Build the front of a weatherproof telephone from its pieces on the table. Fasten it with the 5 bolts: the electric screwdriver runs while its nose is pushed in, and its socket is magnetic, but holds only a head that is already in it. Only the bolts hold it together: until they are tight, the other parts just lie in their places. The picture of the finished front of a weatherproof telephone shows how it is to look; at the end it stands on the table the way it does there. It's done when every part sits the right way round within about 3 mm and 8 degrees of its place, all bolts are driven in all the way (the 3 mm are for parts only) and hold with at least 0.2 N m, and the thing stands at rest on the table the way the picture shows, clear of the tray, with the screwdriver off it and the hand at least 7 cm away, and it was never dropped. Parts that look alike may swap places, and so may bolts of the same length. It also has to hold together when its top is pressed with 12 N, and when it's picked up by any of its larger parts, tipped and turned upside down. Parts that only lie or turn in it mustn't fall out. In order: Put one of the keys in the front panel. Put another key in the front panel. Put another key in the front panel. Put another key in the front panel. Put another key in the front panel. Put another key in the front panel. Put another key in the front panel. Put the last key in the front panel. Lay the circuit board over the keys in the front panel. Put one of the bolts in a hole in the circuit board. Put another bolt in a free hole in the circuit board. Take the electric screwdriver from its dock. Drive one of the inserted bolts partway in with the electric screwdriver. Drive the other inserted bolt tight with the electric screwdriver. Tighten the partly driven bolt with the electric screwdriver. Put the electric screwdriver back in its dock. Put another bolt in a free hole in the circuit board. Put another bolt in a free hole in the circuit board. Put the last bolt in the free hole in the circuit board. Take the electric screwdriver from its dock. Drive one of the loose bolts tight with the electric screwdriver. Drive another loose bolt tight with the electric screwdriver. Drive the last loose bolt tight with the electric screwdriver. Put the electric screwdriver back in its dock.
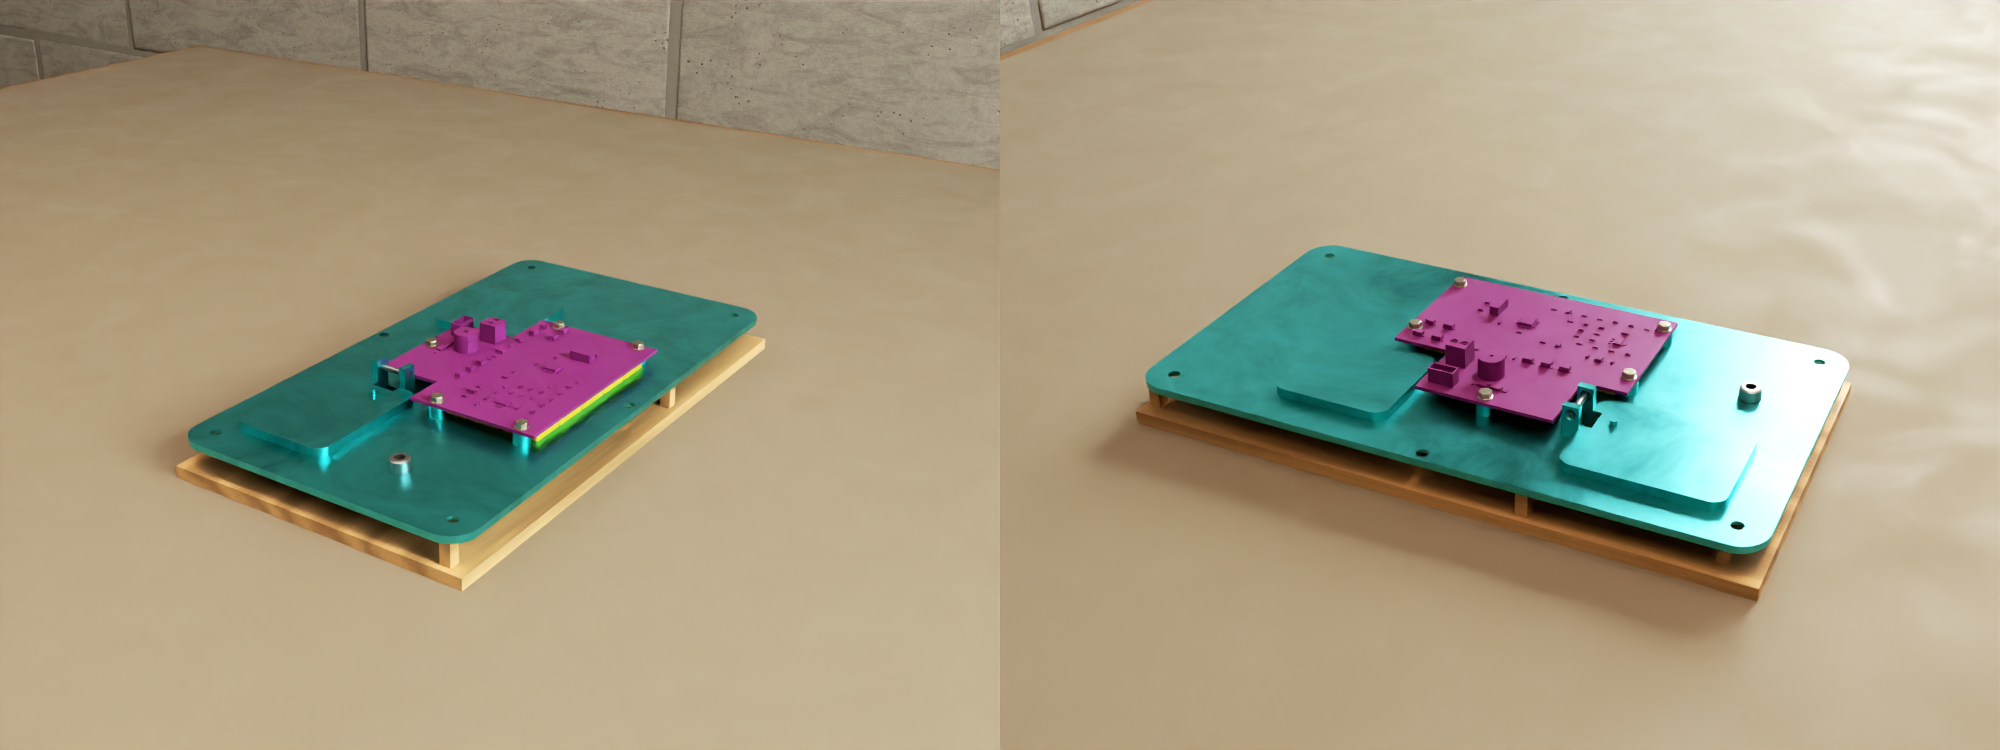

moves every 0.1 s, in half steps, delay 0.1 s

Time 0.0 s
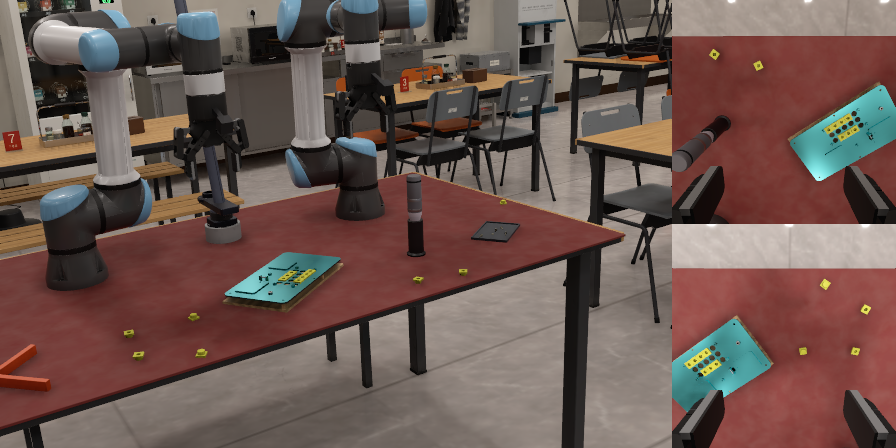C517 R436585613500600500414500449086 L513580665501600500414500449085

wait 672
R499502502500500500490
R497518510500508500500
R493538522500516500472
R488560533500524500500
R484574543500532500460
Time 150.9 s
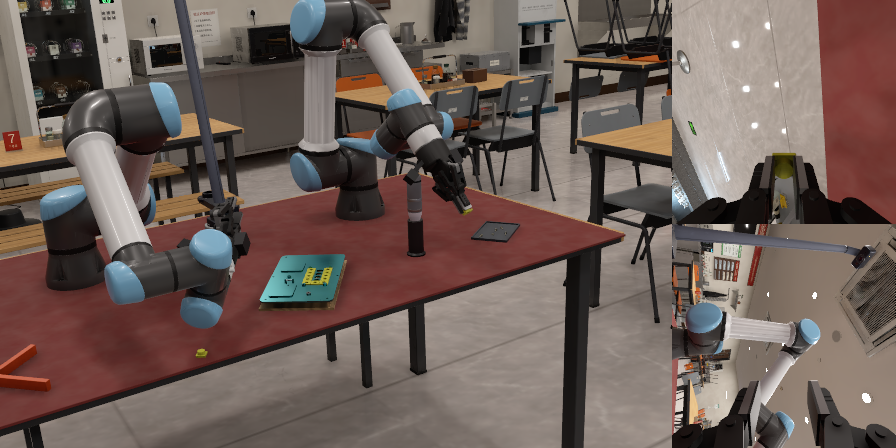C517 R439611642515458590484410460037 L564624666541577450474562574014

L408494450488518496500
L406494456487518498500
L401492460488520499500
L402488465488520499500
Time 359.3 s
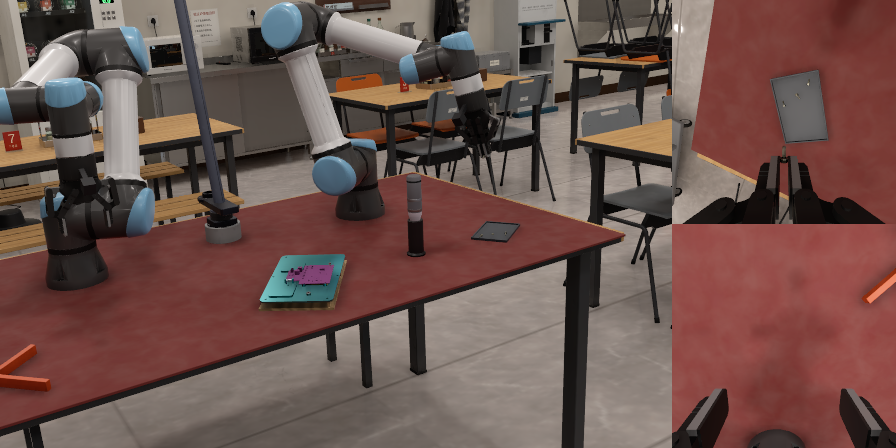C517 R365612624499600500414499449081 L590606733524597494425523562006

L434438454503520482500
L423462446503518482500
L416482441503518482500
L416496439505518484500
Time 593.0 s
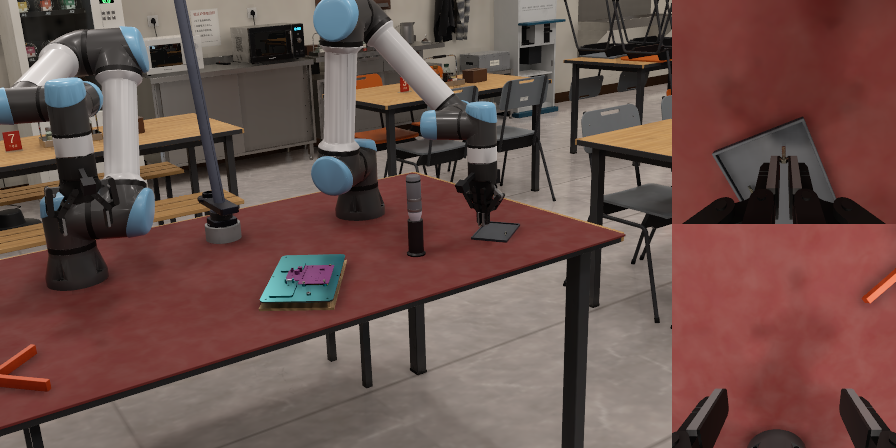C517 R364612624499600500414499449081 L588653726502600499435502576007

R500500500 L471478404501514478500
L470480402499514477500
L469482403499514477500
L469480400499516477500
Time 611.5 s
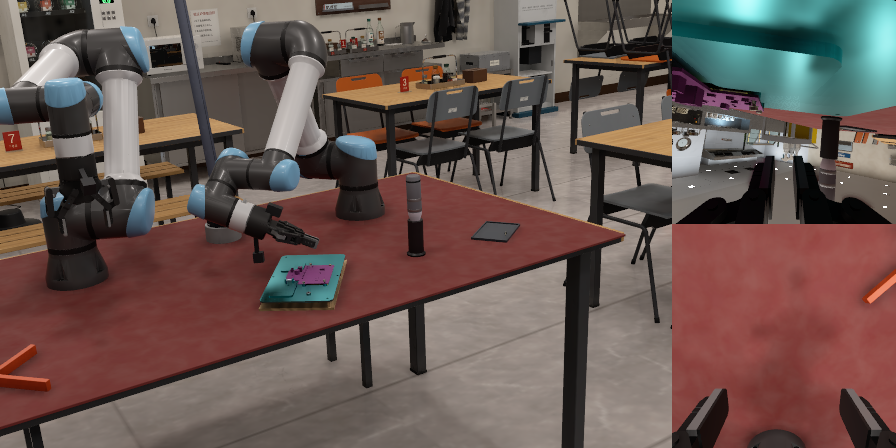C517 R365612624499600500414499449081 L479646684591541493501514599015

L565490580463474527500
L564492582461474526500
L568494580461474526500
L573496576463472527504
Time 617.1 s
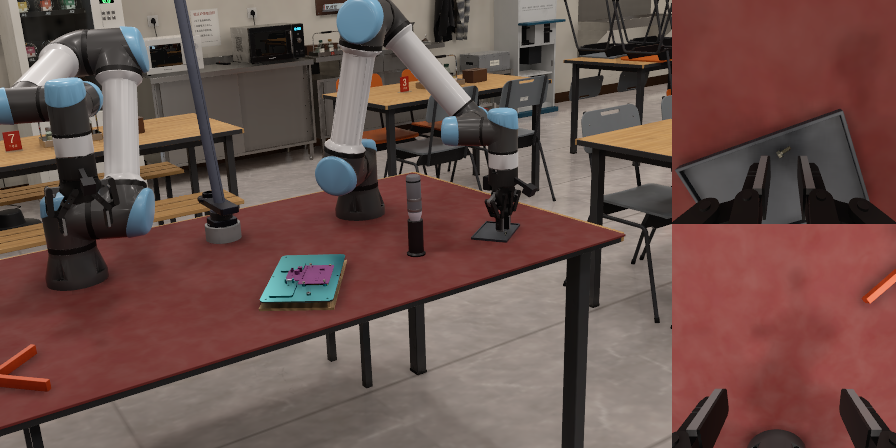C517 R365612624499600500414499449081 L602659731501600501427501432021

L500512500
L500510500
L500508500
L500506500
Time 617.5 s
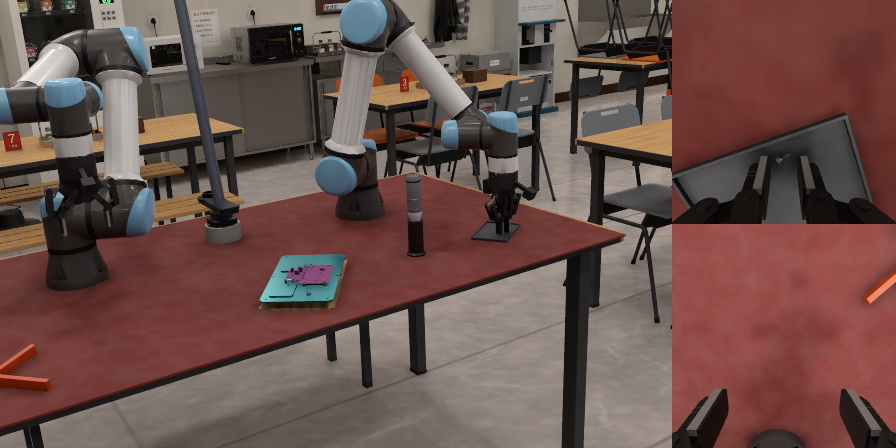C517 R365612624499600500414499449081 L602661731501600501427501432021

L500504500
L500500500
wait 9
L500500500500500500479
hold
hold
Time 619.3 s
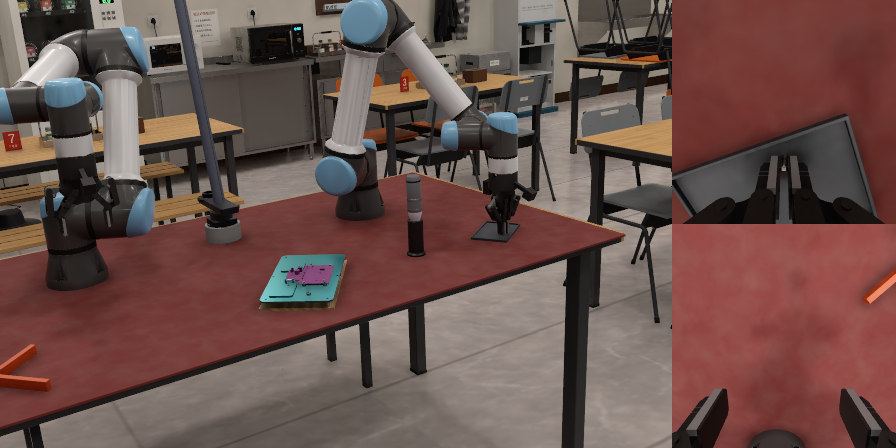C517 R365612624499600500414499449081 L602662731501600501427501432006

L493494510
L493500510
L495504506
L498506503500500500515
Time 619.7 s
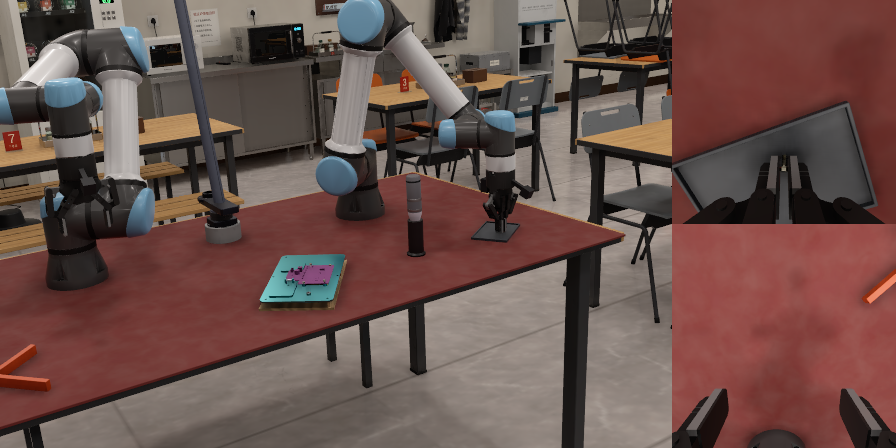C517 R365612624499600500414499449081 L601661733501600500427501432006

hold
L500502500
hold
L500498500
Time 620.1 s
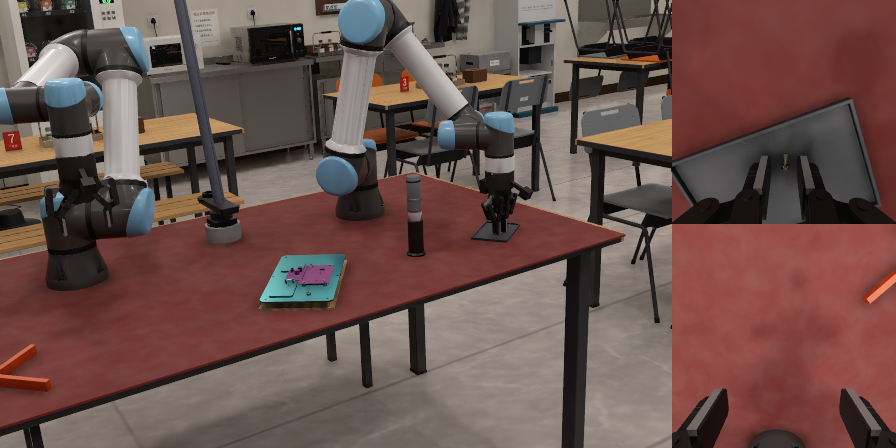C517 R365612624499600500414499449081 L601662734501600500427501432021

L501488498500506500500
L503480500500516500497
L503484502500538500500
L502494504500558500495
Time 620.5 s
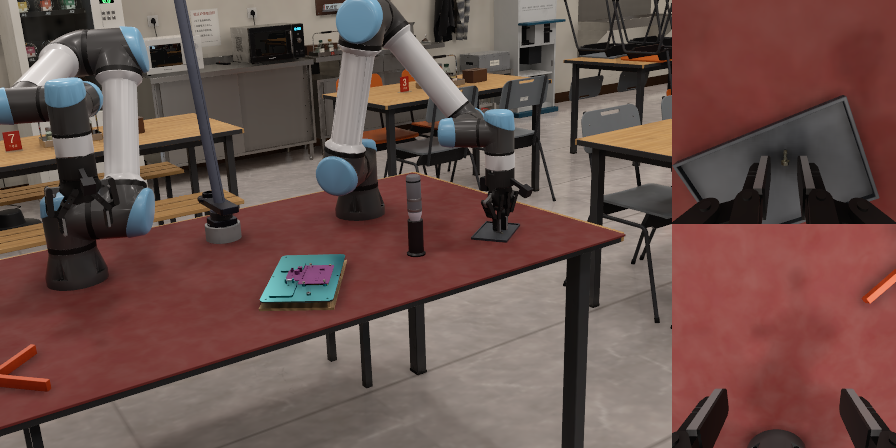C517 R365612624499600500414499449081 L601659734501600500423501436021

L502498504497568500500
L505496504497570500500
L506496505498570499500
L505496504498566499497
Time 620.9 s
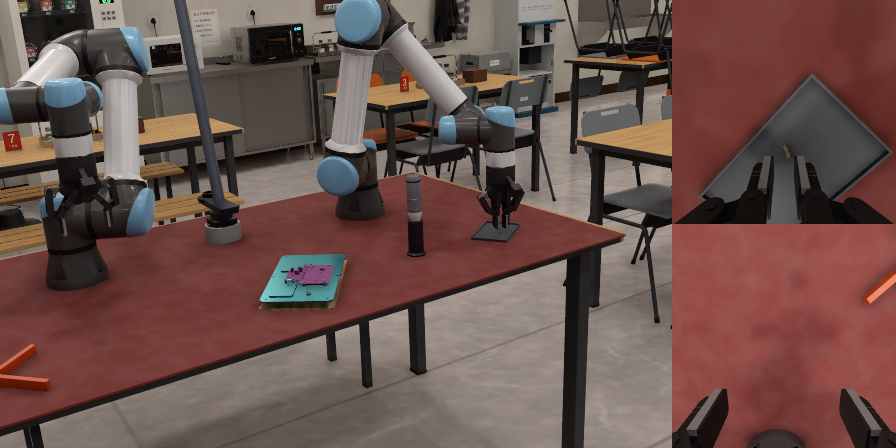C517 R365612624499600500414499449081 L602658734501600499402500479016

L503498502498554499507
L502498501500542500500
L502498501500528500500
L502498501500518500500
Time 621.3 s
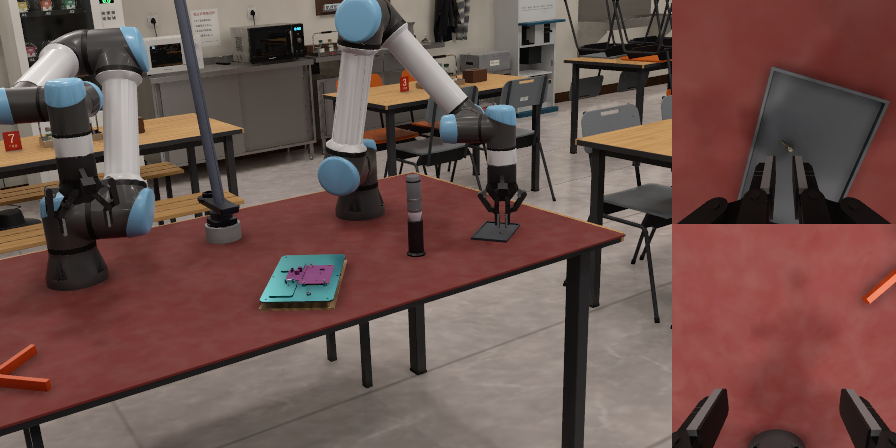C517 R365612624499600500414499449081 L602658735501600498402501521013

hold
L500500500500502500500
hold
hold
hold
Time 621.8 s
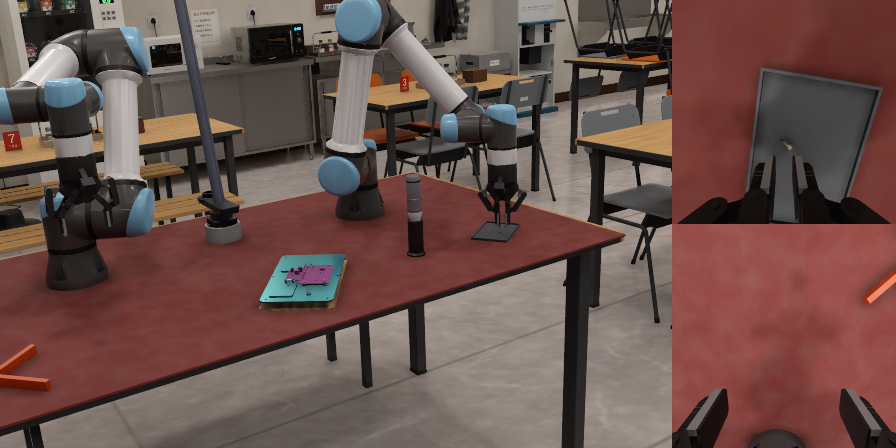C517 R365612624499600500414499449081 L603657735500600498404501529013

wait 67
L498502499500484500500
L496502499500466500500
L494504501500454500500
L496504499500450500500
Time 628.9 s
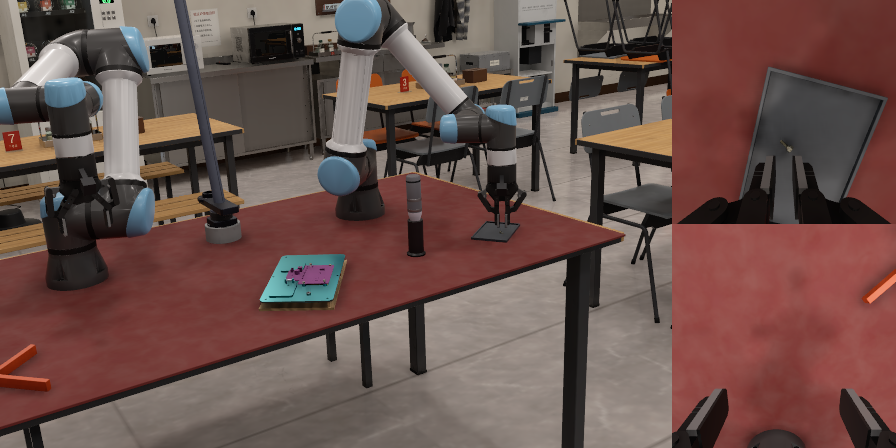C517 R365612624499600500414499449081 L602658735501600498401501517013

L494502498499448502500
L494500498498448499500
L496502499498448499500
L496504499500448500500
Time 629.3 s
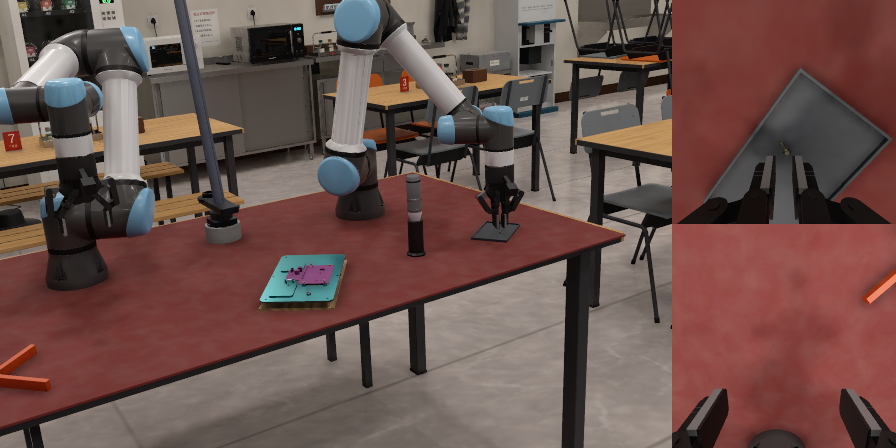C517 R365612624499600500414499449081 L601658735502600498403501478013

L494504501499452502500
L494502501500458500500
L497502500500470500500
L497500500500480500500
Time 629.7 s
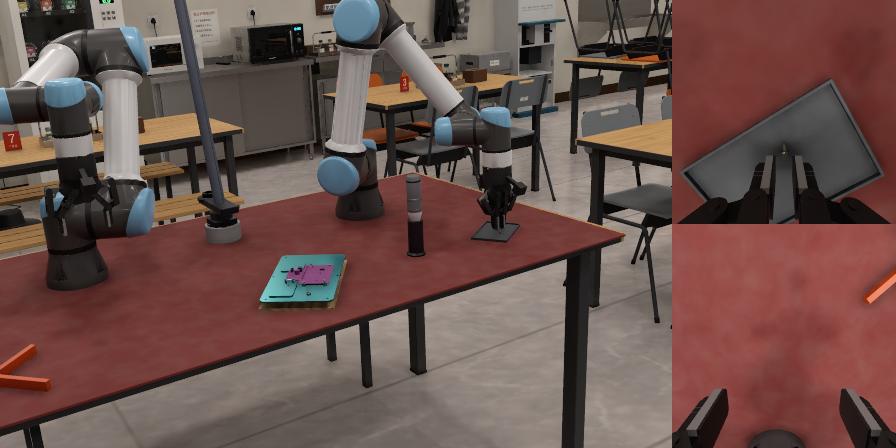C517 R365612624499600500414499449081 L600659735502600498417501444013

L497500500500488500500
hold
hold
hold
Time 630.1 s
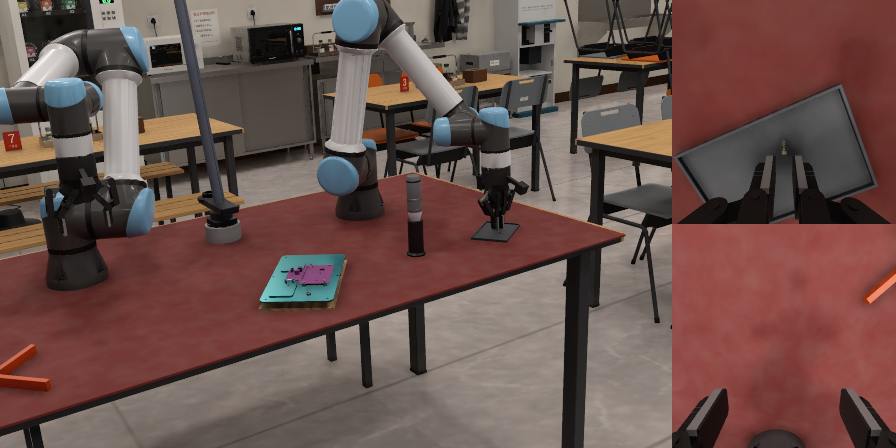C517 R365612624499600500414499449081 L599659735503600498423501436013

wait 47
L500500500500500500503
L501504498500500500503
L503508500500498500503
L501510498502498501496
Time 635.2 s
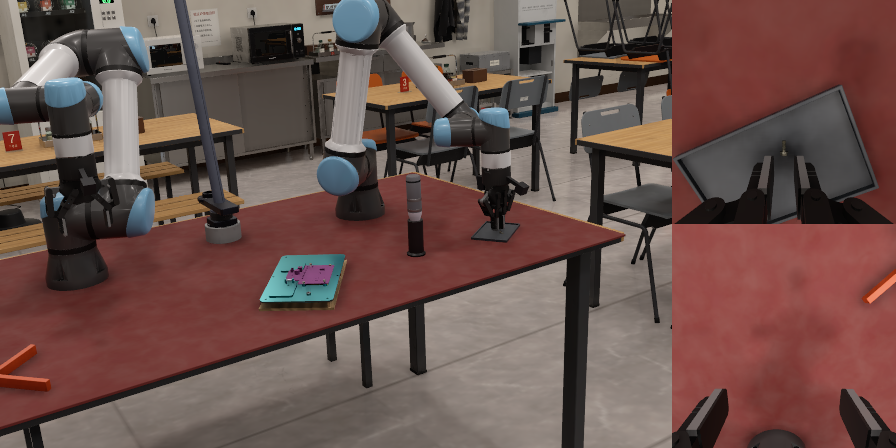C517 R365612624499600500414499449081 L600660735503600498423501436016

L500510500
L500508500
L500506500
L500504500
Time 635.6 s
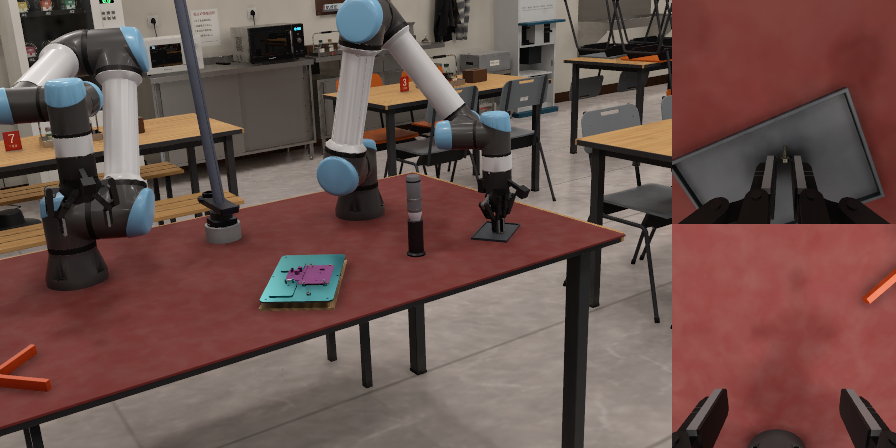C517 R365612624499600500414499449081 L600661735502600499424501435012

L500506500
hold
L500500500
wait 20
L500500500500500500488
hold
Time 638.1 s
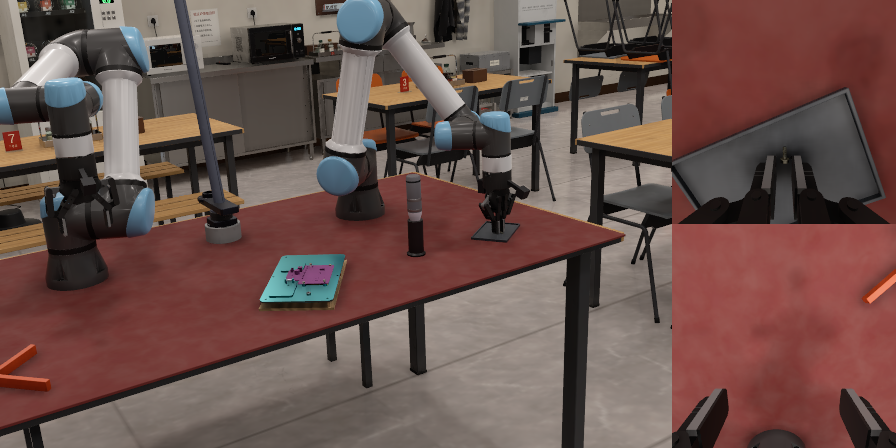C517 R365612624499600500414499449081 L600662735502600499424501435012

hold
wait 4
L500498500
L499494502
L500490500
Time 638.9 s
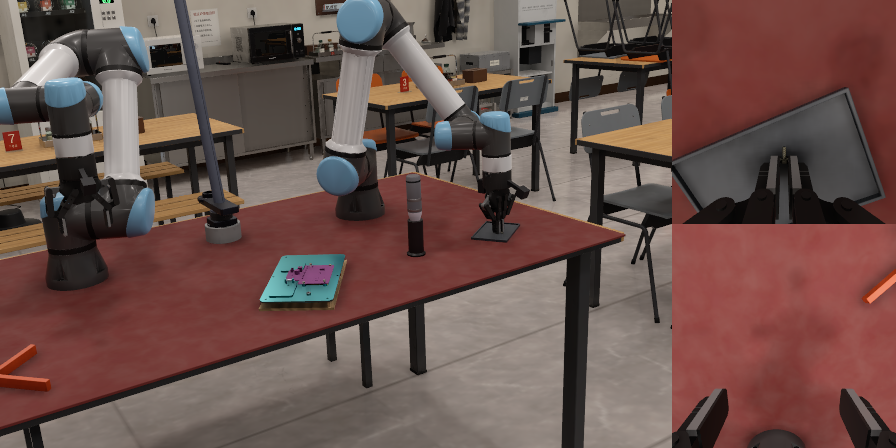C517 R365612624499600500414499449081 L600662735502600499424501435006

L500488500
L497476500500502500500
L493456500501504498500
L466452500505512494500
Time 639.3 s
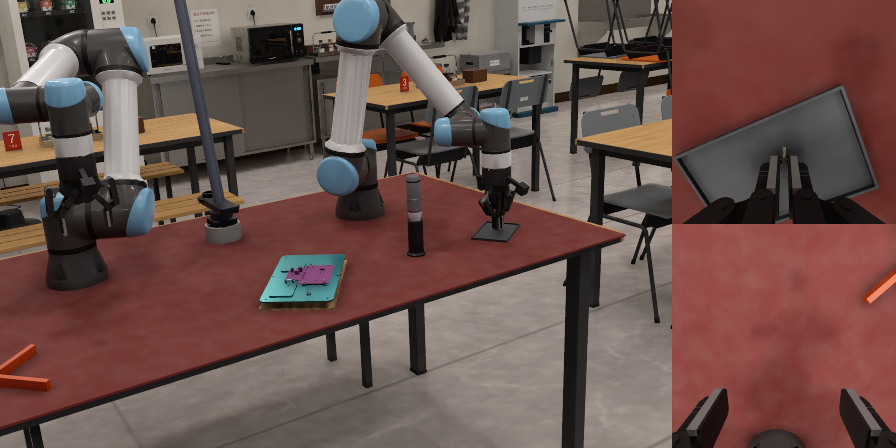C517 R365612624499600500414499449081 L599658735502600499423501436006

L427462501508526486500
L403474501511536481500
L397476502513538479500
L396478500513538479500
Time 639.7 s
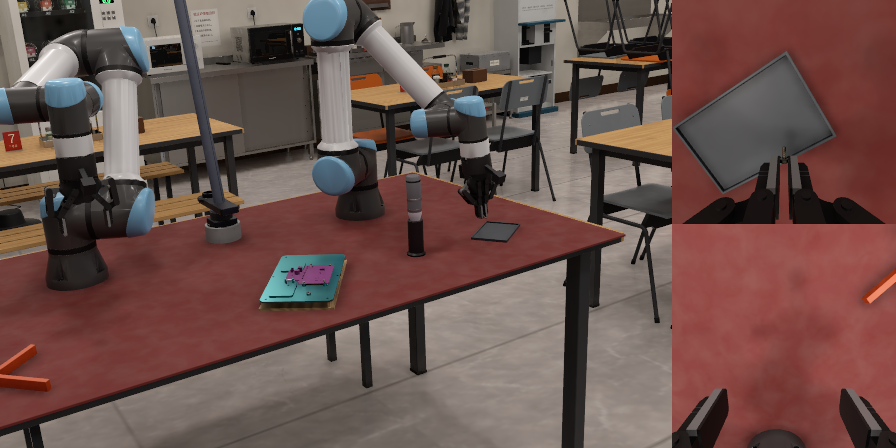C517 R365612624499600500414499449081 L586650735512599502414512450006

L398478500511536481500
L399478496513536482500
L396478486516538482500
L396484476516538482500
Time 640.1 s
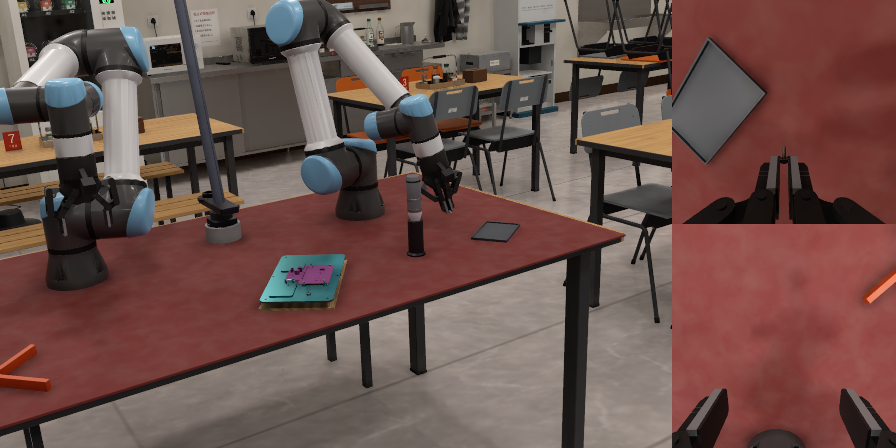C517 R365612624499600500414499449081 L563644735529596505407530478006

L399490468517536483500
L404496462520536483500
L406498456522536484500
L407498452522534484500
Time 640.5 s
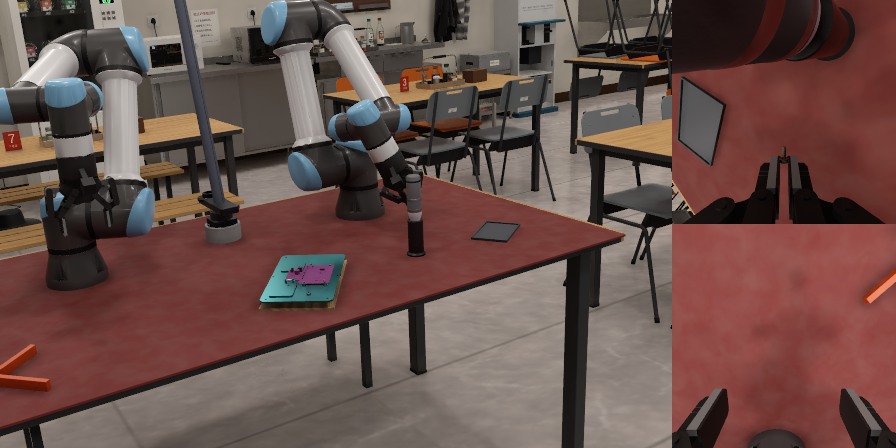C517 R365612624499600500414499449081 L541642728545589508411544509006

L408500450525532483500
L408502450525532483500
L409504451526530484500
L409502448528528486500
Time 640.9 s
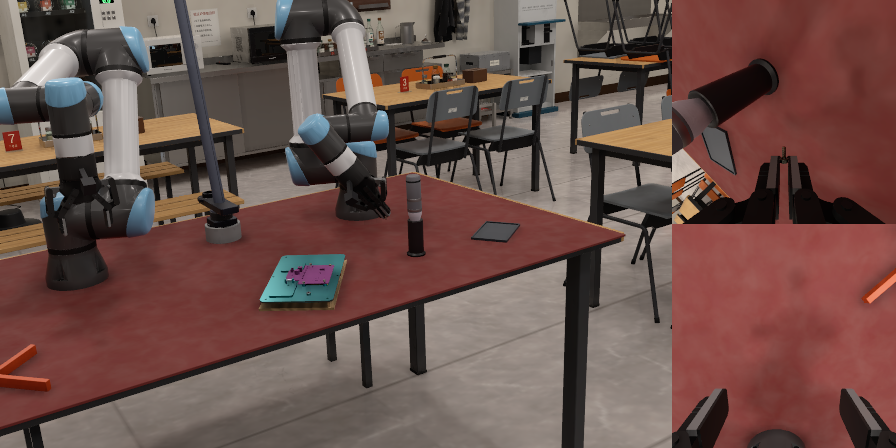C517 R365612624499600500414499449081 L521641718559580510424552538006

L406500446529528484500
L405500443531528485500
L408504440533526485500
L415508433533524485500
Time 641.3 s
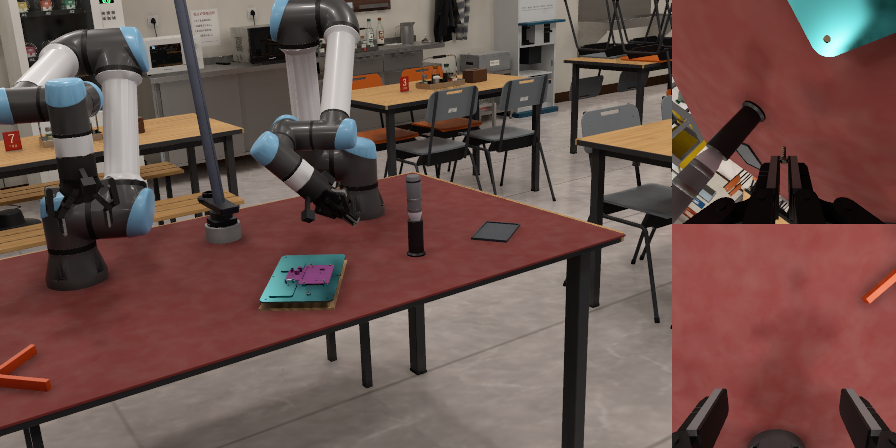C517 R365612624499600500414499449081 L500641706571569512441549564006

L423508426535524483500
L431508422536522484500
L437510417536520484500
L441512412538520486500
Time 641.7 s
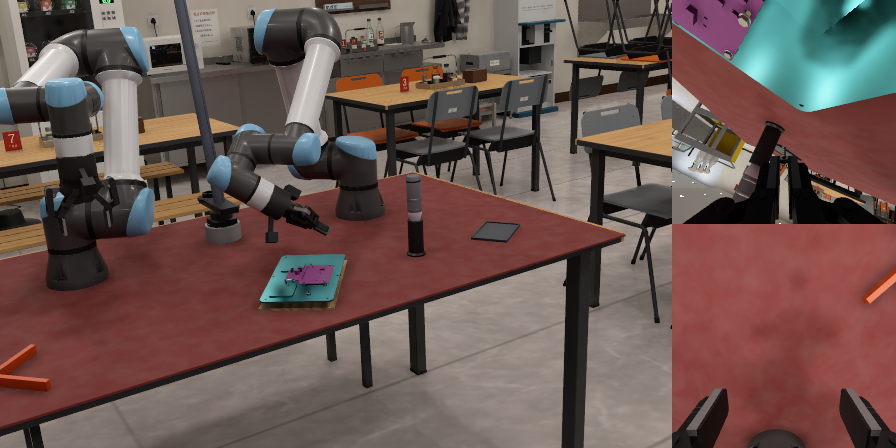C517 R365612624499600500414499449081 L483642691581557514460536585006

L442512413539520484500
L441512415537518483500
L446514418535518483500
L458520435527514487500
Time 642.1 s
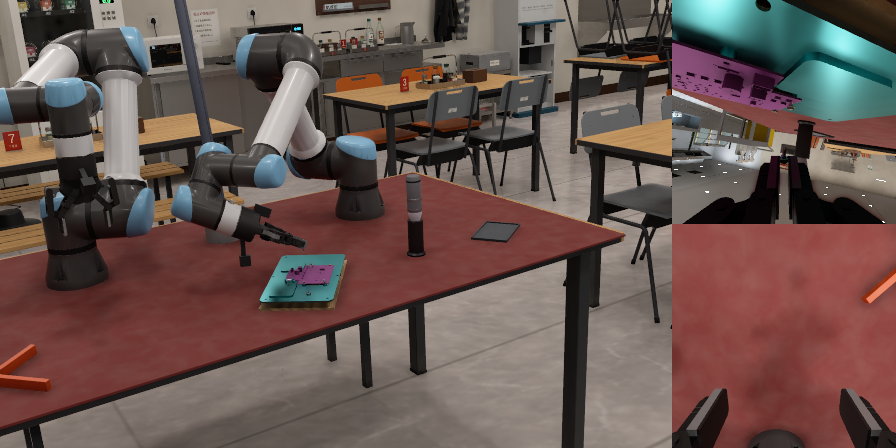C517 R365612624499600500414499449081 L469644673589542516477514596006

L472526457517508490500
L488528476509504494500
L495524489
L499516494
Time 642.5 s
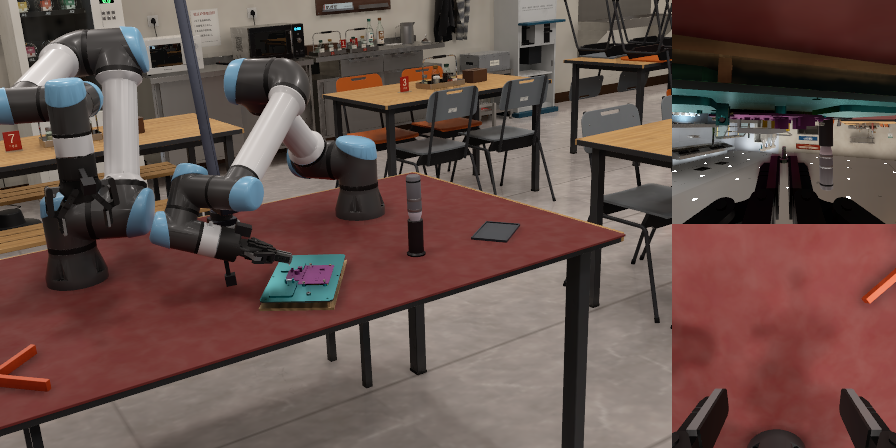C517 R365612624499600500414499449081 L463648663593534515484501599006

hold
hold
hold
hold
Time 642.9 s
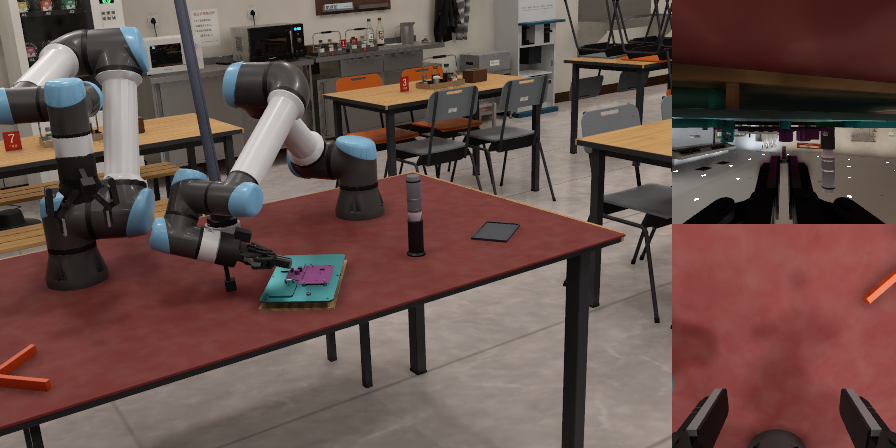C517 R365612624499600500414499449081 L462650662593534514484501599006

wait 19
L500502500
L499506502
L499510502
L499510502
L500508500
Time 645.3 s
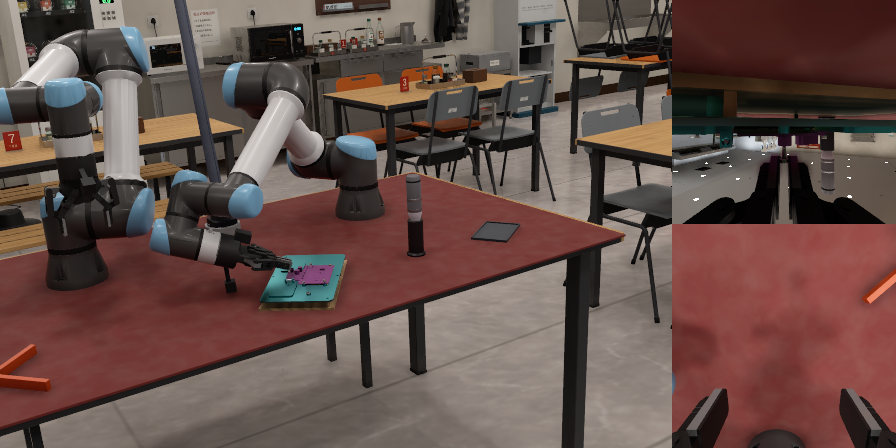C517 R365612624499600500414499449081 L462652662593534515484501599006

L500506500
L500506500
hold
L500504500
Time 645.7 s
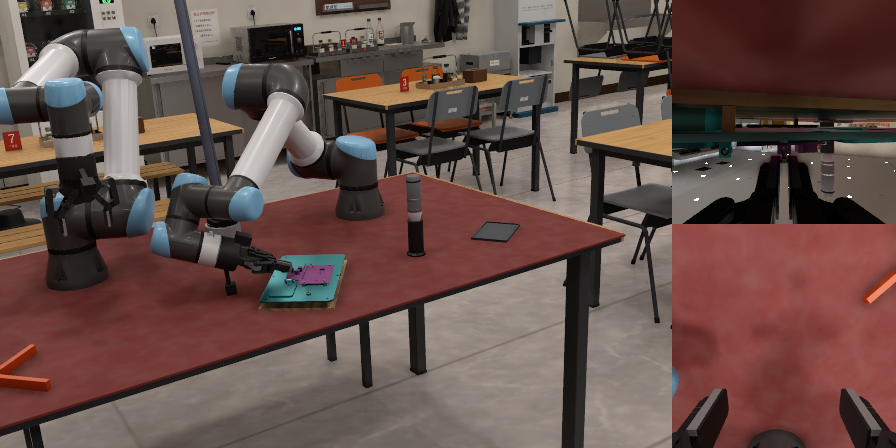C517 R365612624499600500414499449081 L462653662593534515484501599006

hold
hold
L502502501
L502504501
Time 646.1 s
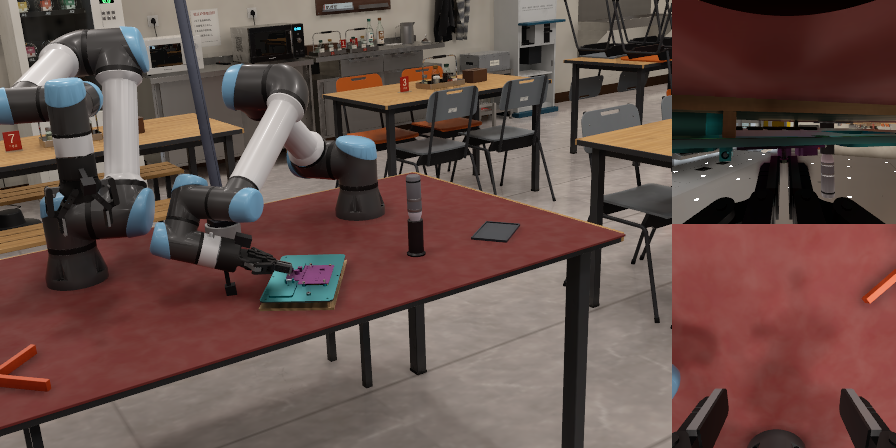C517 R365612624499600500414499449081 L462654662593534514484501599006

L500500500
hold
hold
hold
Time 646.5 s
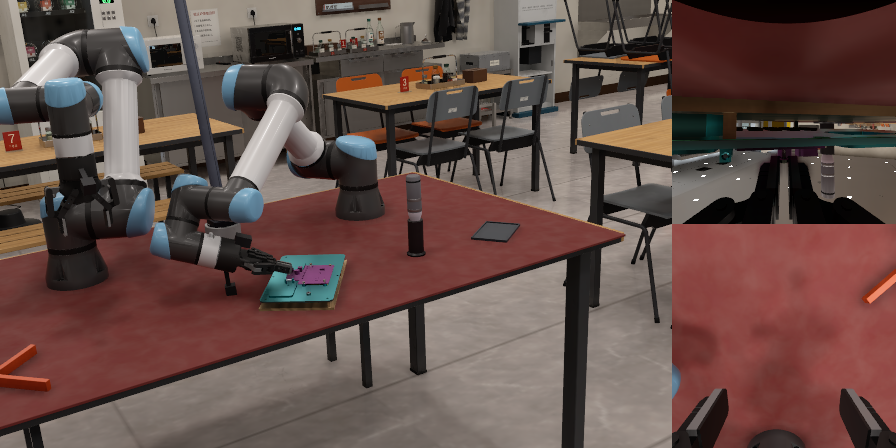C517 R365612624499600500414499449081 L462654662593534514484501599006

hold
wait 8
L500498500
L502496501
L502498501
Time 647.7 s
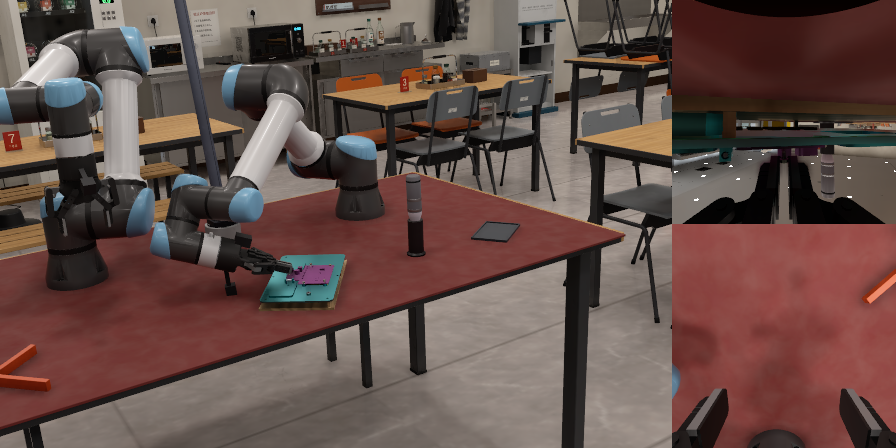C517 R365612624499600500414499449081 L462653662593534514484501599006

hold
L498502499
L498502499
L500504500
hold
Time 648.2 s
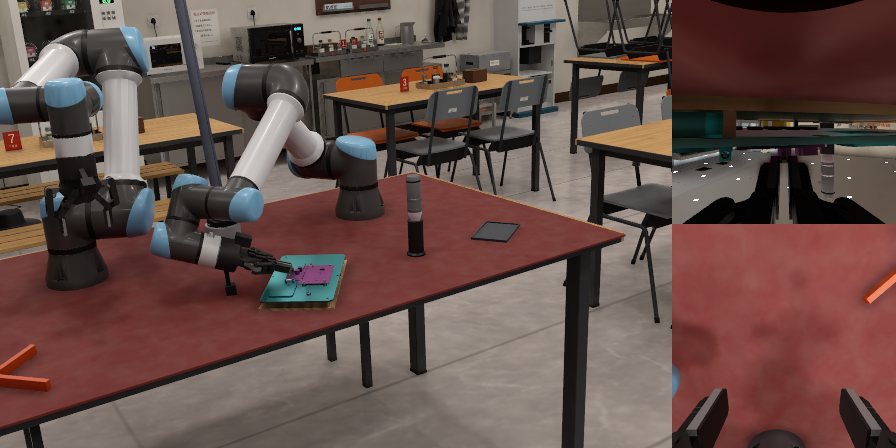C517 R365612624499600500414499449081 L462654662593534515484501599006

L502502501
L502504501
hold
L502504501
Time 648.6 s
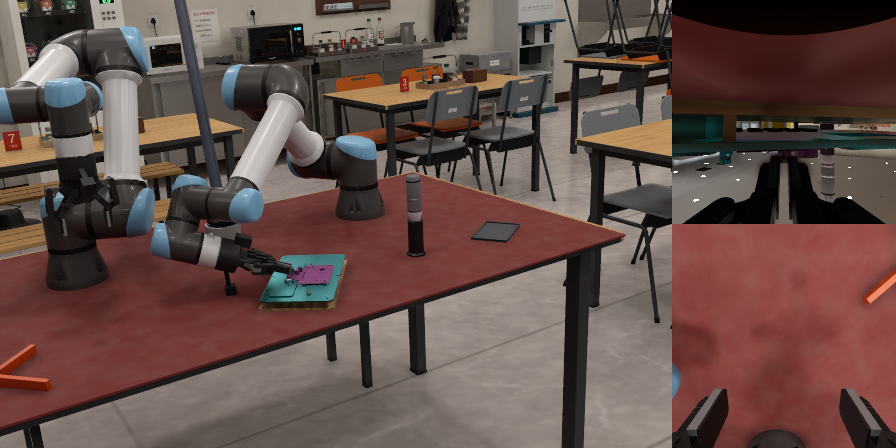C517 R365612624499600500414499449081 L462654662593534514484501599006

hold
L502504501
hold
L500500500
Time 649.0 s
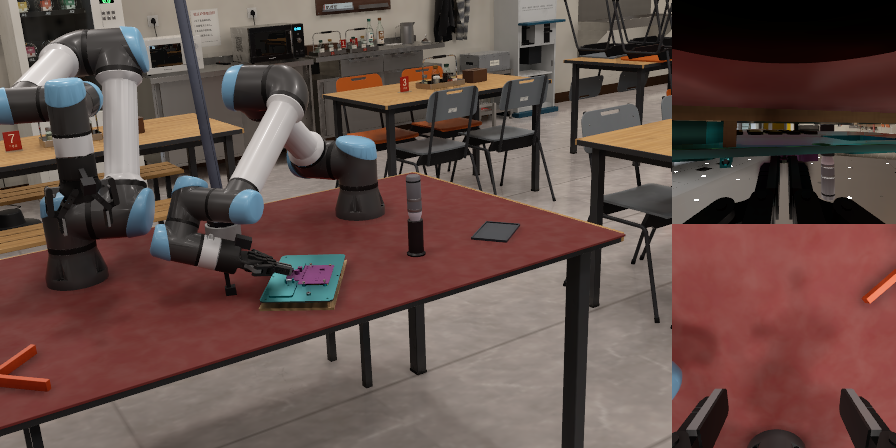C517 R365612624499600500414499449081 L462655662593534514485501599006

hold
hold
hold
hold
hold
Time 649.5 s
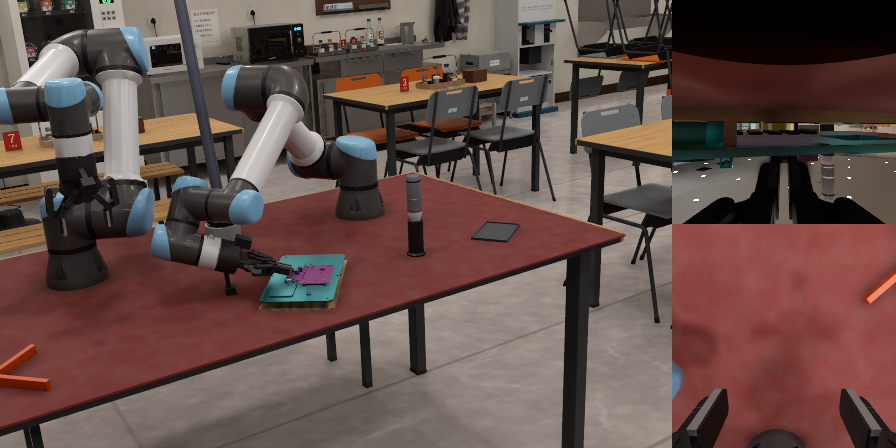C517 R365612624499600500414499449081 L462655662593534514484501599006

hold
hold
hold
hold
